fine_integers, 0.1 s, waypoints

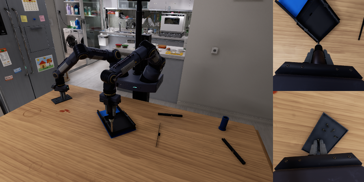R 400 -524 15, 0 1 -100, 24 -97 -1, 8. L 638 95 183, 0 0 -100, 1 100 0, 32. Base. Camera 1301 503 723, -83 -32 -46, -37 93 3
40028,-52428,1515,-31110,-3830,15,843,63834,9456,18289,94,31403,-12,3205,0,0,0

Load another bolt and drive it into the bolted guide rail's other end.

40054,-52430,1596,-31112,-3822,22,43,63717,9549,17959,98,31457,-104,12,65,-74,0
